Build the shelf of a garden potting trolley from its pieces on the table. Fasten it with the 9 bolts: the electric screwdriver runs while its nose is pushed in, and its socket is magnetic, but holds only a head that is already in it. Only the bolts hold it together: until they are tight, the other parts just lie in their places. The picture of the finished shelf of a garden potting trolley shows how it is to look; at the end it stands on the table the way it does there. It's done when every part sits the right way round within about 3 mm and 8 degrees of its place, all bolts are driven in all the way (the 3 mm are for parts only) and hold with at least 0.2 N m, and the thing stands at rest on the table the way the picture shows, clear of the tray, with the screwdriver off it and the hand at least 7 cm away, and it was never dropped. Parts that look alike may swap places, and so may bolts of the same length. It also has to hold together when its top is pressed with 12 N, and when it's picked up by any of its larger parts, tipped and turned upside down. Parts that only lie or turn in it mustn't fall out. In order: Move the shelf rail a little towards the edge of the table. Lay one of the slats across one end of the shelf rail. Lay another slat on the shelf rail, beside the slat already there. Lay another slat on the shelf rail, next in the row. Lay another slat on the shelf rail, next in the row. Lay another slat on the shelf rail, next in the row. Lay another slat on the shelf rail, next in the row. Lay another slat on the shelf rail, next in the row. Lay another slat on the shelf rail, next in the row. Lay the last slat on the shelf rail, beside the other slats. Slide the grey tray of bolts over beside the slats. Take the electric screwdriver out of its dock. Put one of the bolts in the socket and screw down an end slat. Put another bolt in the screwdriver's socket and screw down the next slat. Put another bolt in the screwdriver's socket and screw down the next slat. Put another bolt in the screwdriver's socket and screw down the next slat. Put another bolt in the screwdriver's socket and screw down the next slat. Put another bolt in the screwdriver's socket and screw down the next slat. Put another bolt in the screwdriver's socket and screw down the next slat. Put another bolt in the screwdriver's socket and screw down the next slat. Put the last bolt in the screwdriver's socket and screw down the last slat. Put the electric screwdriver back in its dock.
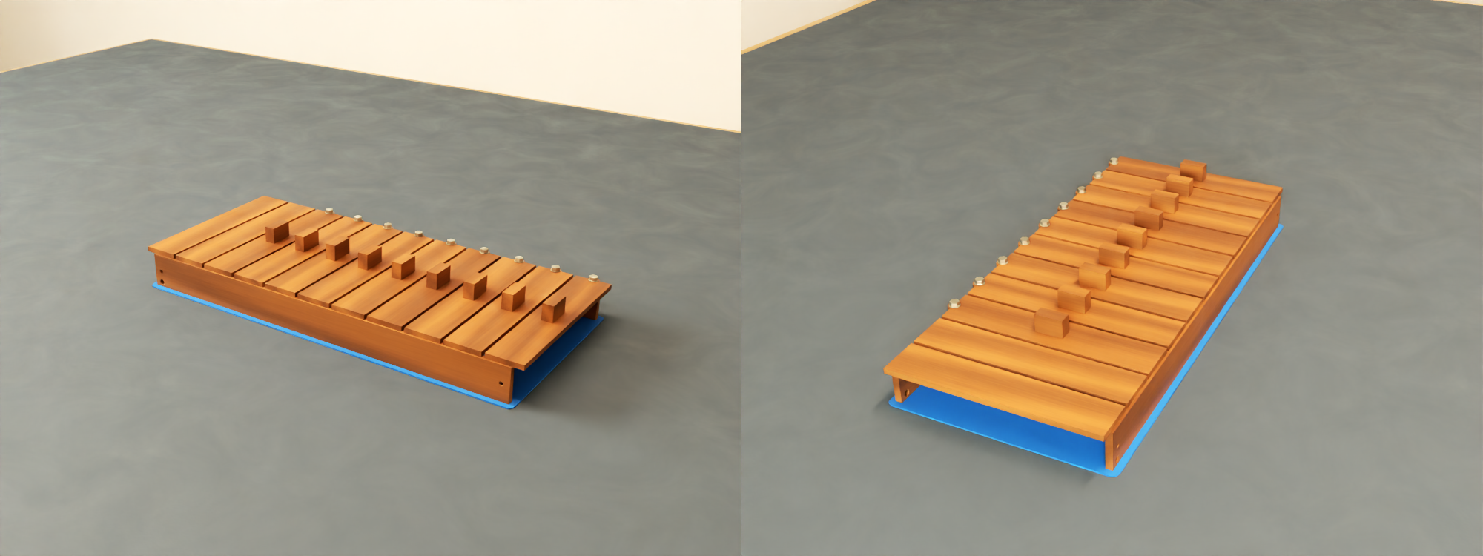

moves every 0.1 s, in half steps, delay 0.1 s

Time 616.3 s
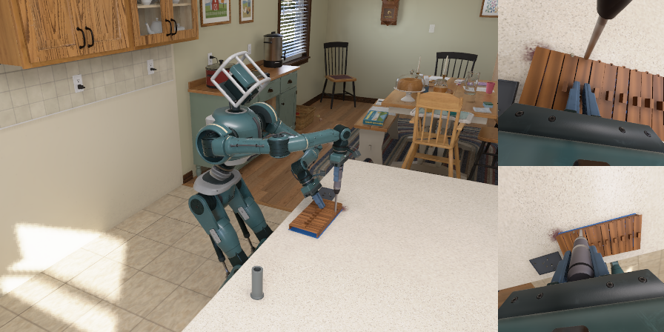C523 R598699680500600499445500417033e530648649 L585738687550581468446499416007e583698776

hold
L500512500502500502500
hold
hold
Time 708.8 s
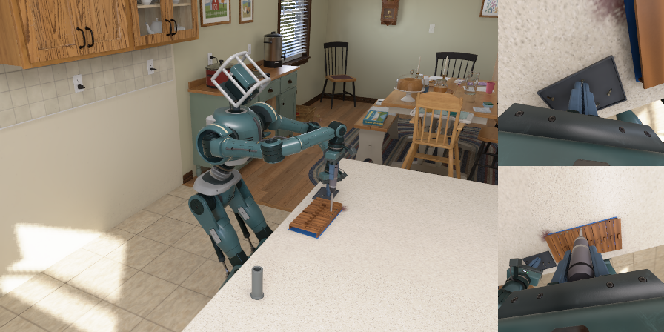C523 R590692667500600500445500417033e522648637 L601746734498600500407498464002e586682807

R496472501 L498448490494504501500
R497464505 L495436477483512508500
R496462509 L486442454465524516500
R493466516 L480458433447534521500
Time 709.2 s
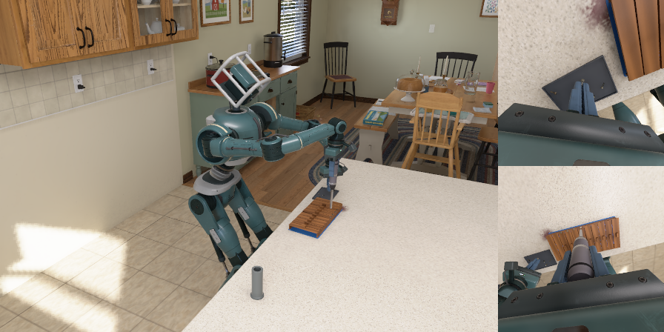C523 R589687668501600500445500417033e522646638 L600736732496600495405495468002e587679808

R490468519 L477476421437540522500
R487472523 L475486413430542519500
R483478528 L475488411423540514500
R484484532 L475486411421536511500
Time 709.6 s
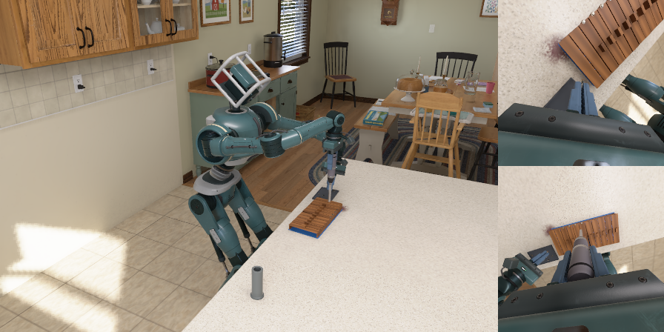C523 R587681671501600500445500417033e522642639 L596730716476587458403474501003e585683810

R484486532e497478505 L475486411418530507500
R487488525 L476486415419526503500
R490490519 L479484423424520500500
R494494511e499490504 L481482430434514498500
